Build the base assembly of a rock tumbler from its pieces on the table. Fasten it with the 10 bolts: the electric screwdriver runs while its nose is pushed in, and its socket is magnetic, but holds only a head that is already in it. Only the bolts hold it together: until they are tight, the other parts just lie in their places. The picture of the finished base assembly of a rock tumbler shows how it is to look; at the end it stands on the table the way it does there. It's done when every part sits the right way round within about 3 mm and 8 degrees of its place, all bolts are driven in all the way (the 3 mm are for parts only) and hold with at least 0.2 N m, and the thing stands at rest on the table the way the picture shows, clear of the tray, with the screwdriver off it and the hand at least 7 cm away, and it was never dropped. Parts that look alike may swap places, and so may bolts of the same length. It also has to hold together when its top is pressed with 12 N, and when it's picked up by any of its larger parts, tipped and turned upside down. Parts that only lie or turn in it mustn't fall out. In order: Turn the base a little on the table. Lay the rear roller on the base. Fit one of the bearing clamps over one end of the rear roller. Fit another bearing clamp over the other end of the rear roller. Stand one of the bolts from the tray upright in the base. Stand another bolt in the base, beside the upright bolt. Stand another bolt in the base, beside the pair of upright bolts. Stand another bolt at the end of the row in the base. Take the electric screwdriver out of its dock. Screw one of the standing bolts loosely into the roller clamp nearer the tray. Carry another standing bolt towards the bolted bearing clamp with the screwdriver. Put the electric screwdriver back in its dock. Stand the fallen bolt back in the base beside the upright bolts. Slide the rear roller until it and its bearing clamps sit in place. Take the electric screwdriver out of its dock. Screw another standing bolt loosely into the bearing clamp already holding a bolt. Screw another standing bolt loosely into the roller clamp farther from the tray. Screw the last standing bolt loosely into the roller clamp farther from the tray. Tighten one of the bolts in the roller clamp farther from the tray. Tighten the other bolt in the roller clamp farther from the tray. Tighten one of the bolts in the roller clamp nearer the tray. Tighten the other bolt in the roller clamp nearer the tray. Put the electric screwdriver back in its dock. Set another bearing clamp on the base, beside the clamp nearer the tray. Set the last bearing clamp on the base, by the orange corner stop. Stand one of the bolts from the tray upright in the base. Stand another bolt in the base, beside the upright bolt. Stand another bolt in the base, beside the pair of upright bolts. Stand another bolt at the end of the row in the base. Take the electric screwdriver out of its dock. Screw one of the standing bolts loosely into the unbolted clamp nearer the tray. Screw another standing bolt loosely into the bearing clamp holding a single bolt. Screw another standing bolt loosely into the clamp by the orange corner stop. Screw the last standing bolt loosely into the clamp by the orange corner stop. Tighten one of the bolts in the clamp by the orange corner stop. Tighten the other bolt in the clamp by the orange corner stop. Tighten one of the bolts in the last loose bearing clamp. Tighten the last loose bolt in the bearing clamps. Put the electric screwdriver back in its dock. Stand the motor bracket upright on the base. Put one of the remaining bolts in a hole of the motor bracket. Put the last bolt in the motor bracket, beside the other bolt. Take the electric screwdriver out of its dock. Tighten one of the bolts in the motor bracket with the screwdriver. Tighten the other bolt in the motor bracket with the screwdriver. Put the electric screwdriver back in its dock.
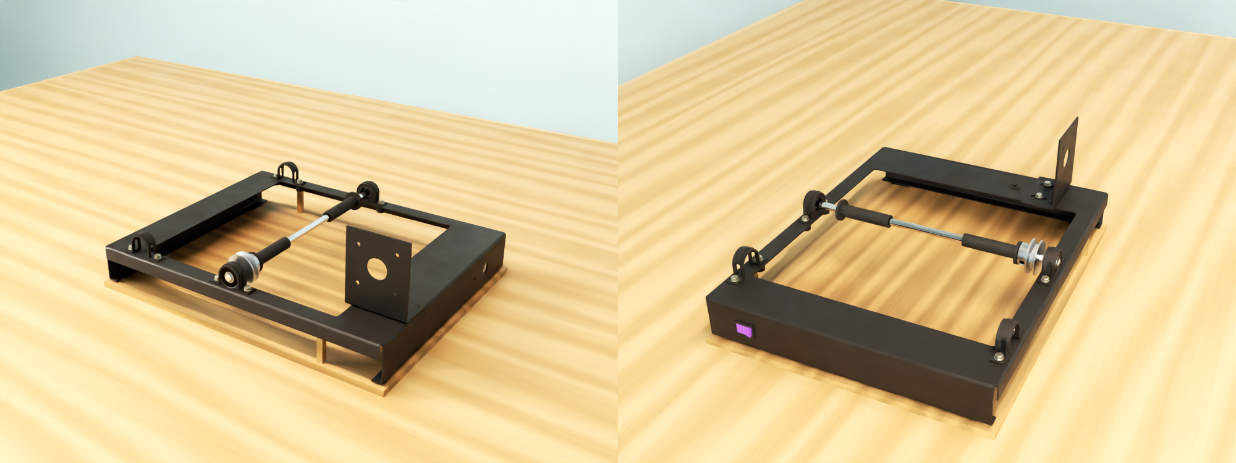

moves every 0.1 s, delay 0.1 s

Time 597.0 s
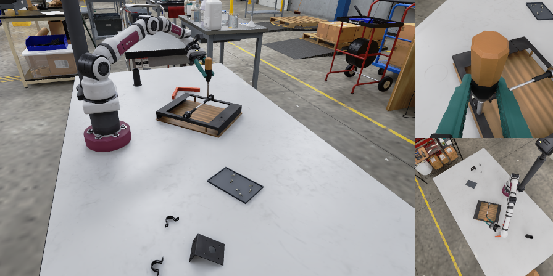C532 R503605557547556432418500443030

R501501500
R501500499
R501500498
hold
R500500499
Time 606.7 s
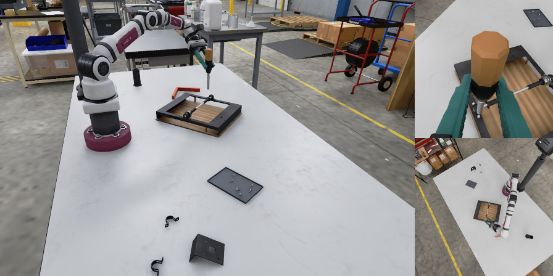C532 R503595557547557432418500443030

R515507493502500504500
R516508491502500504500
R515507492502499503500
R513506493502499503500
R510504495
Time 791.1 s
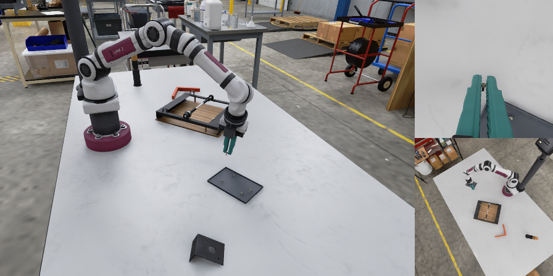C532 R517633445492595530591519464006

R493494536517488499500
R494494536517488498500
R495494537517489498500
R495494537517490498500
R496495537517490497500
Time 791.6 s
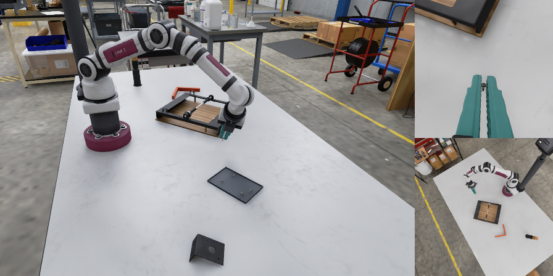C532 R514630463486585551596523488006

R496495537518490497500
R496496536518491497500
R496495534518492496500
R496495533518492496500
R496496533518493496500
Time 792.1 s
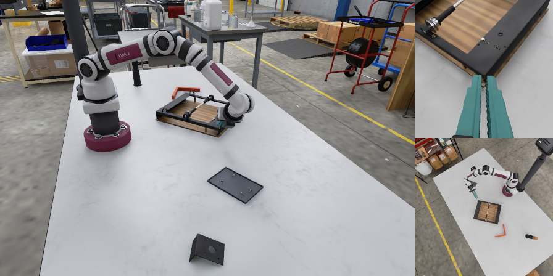C532 R512627483479564573598517513006

R497497533518494496500
R496499531517495496500
R495501528515495497500
R496503521511497498500
R498505514507498498500
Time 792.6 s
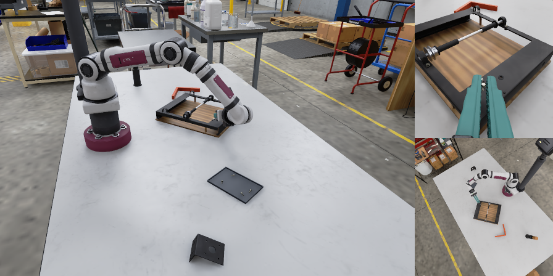C532 R510626500473542587596504528006

R498507508504499499500
R499507504
hold
hold
hold
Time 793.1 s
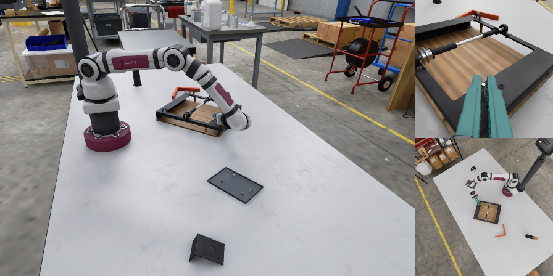C532 R509629504472536589596501530006

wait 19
R500501500
R501501499
R502501499
R501502499
R500503500
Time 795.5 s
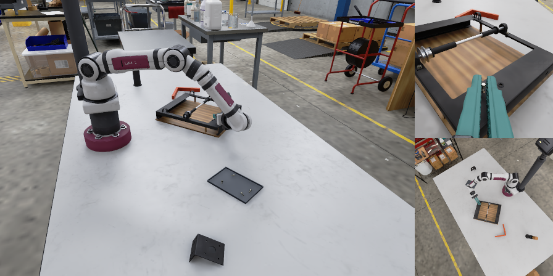C532 R509629504472536589596501529006

R500503500
R500503500
R500503500
hold
R500501500
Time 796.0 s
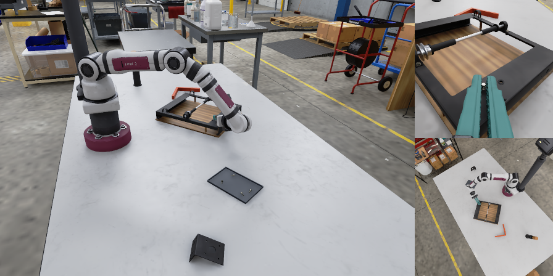C532 R509630504472536589596501529006

hold
hold
hold
hold
hold
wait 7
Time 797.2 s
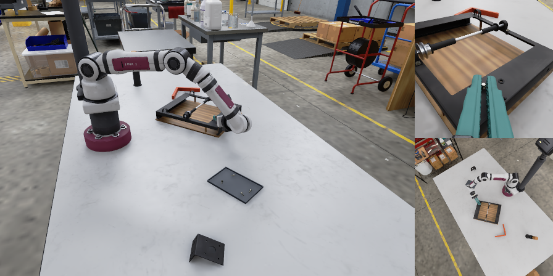C532 R509631504472536589596501529006

hold
hold
hold
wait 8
R500500500500500500507
hold
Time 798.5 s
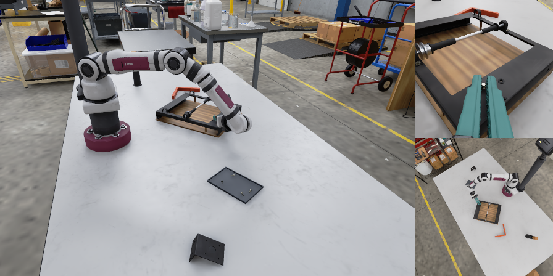C532 R509631504472536589596501529006

hold
hold
hold
R500498500
R500495500
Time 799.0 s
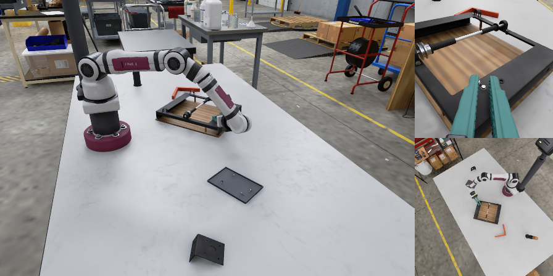C532 R509631504472536589596501529013

R500493500
R500491499
R500491493497501499500
R500491484492501499505
R499494476488501499500
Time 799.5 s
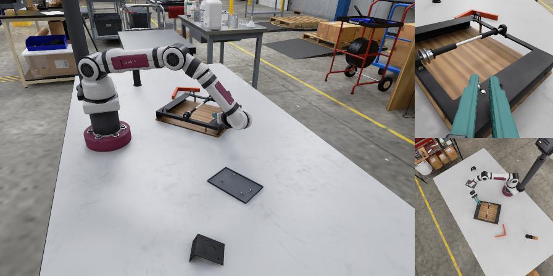C532 R509627502473538589596500529013

R499497470486502499500
R500499465484503498500
R501501463483502498497
R502502461482502498500
R502502461482503498500
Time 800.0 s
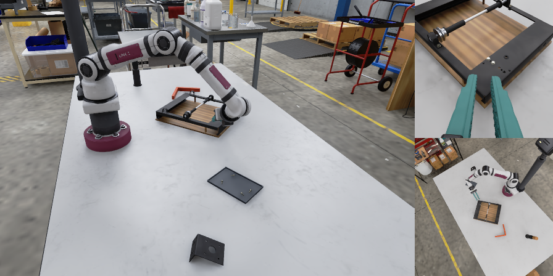C532 R510625486478560577597504524018

R502502460482504498500
R501504460482504498500
R501505460482504499500
R502506460482504498500
R501506458482504498500
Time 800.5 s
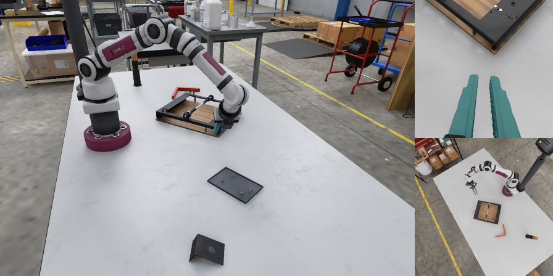C532 R510627465486582555599507515015

R500506456482504498500
R500506456482505498500
R500507456482505498500
R501509454483505497500
R502511454483505497500
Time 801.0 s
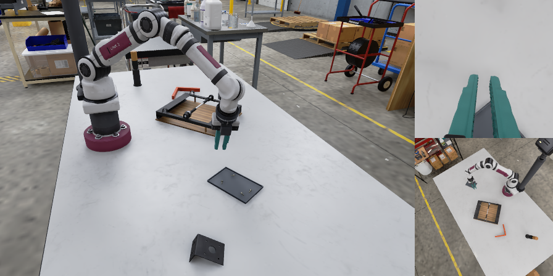C532 R511630445492595531600506506015

R502511457485505497500
R502509462487504497500
R501508469489503498500
R500508475491503498500
R500505485
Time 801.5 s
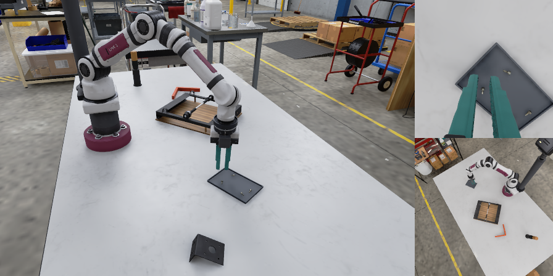C532 R512635422499600505600501496015

hold
R501500499499500500500
hold
hold
hold
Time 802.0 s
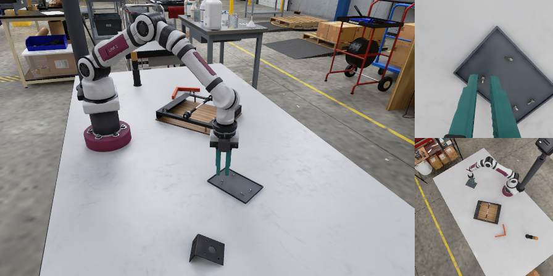C532 R512637418500600501600500494015

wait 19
R500501500500500500497
R499504500500500500507
R499509500
R499511500
R500510500
R500508500
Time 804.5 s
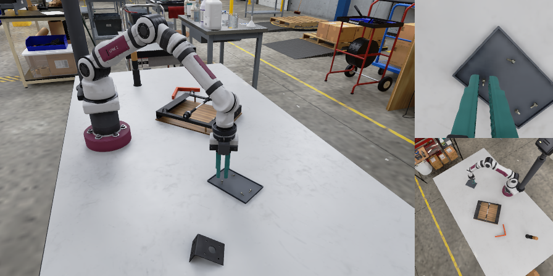C532 R511640418500600501600500494012

R500507500
R500506500
R500504500
R500502500
hold
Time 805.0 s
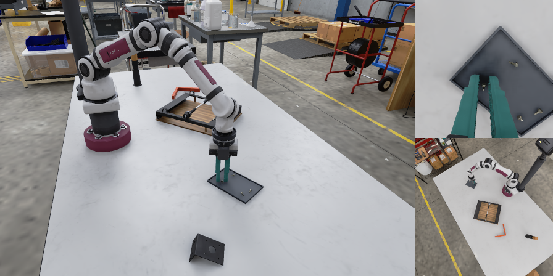C532 R511643418500600501600500494012

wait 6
R501500500
hold
hold
hold
hold
hold
R500500500500500500497
hold
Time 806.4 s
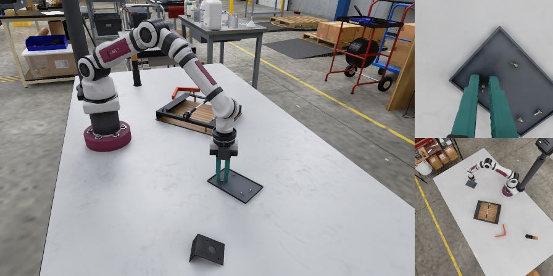C532 R512643418500600501600500494012

hold
R500500500500500500497
R500500500500500500497
hold
hold
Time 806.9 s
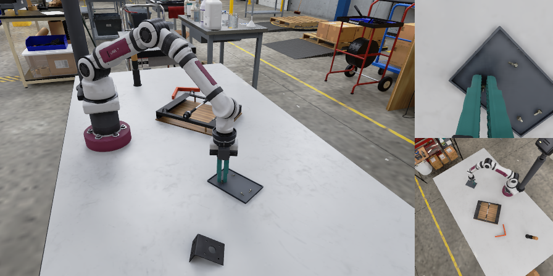C532 R512643418500600501600500494006

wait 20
R500499502
R500494506501499501500
R501489512504498501500
R500487523508498502500
R500486534511497503500
R501486542514495504500
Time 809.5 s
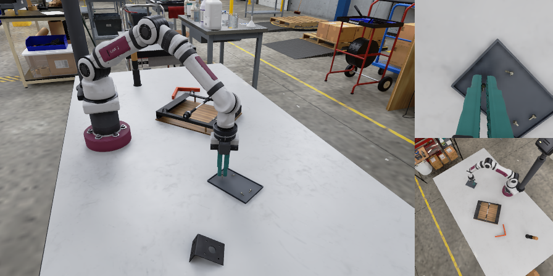C532 R512640423499600506600502496006

R502487547517494504500
R502488549518495503500
R501489550519495503500
R500490549520495503500
R500492548520495503500
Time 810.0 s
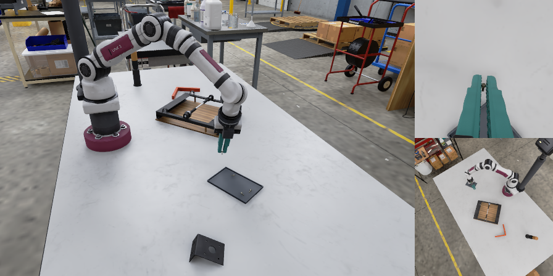C532 R512633445492595530600507505006

R500493547520495502500
R500493546520495502500
R500493545520496502500
R501494544520496502500
R501494543520496502500
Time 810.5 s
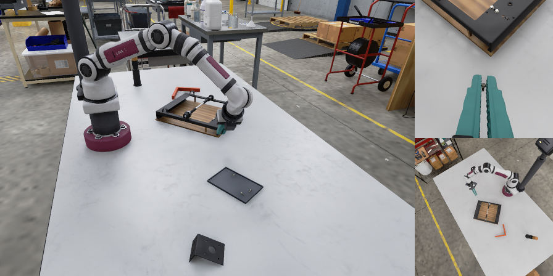C532 R512629472483577562598507518006

R499494543520496502500
R499495541520497502500
R499497538519497502500
R499499533517498502500
R500500527514499501500
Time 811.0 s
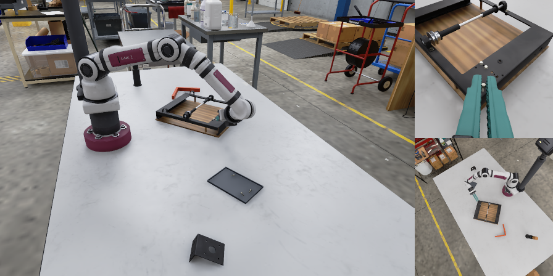C532 R512626493475551582596503527006

R500503519511499501500
R500506512507499500500
R500508506504500500500
R501508503
R501505501
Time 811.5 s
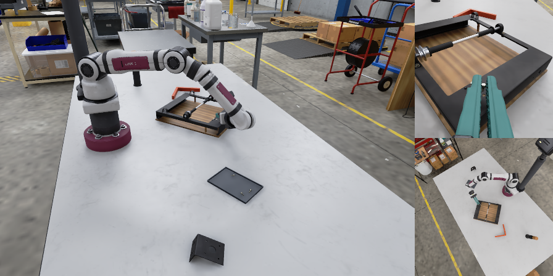C532 R512628502473536589596500529006

hold
hold
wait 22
R501500499
R501501499
R500502499
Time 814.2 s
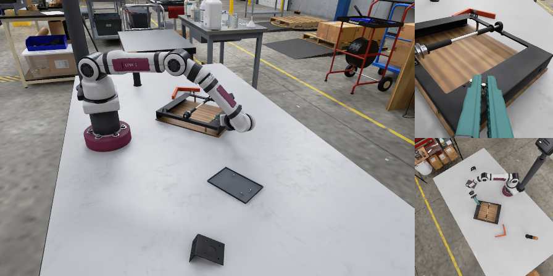C532 R512629503473536589596500529006

R500503500
R500503500
R500503500
hold
R500502500
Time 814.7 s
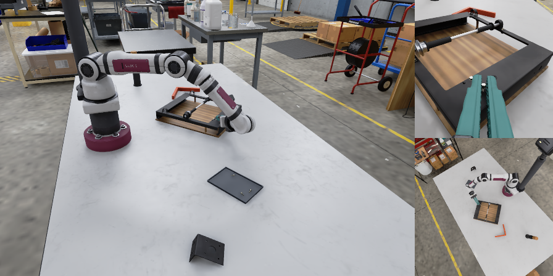C532 R512630502473536589596500529006

hold
hold
hold
hold
hold
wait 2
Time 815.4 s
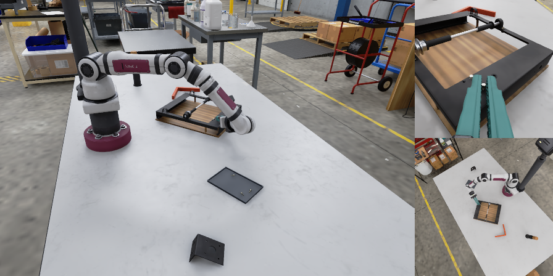C532 R512631502473536589596500529006

hold
hold
hold
hold
hold
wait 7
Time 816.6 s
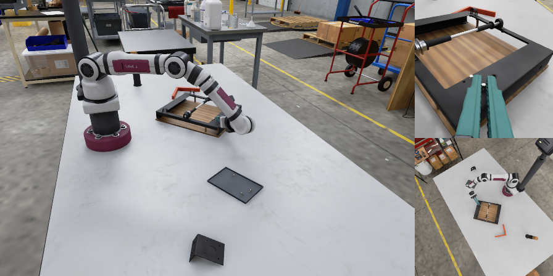C532 R512631502473536589596500529006

hold
R500500501500500500507
hold
hold
hold
R500499500
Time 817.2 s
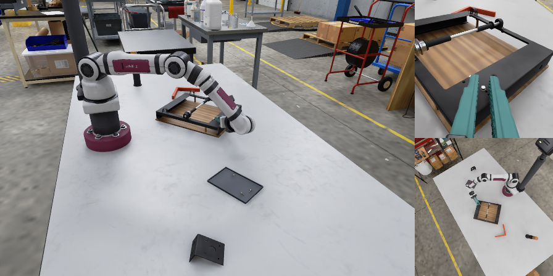C532 R512631503473536589596500529013

R499497500
R499495500
R500493499
R501491498
R501489490497500498500
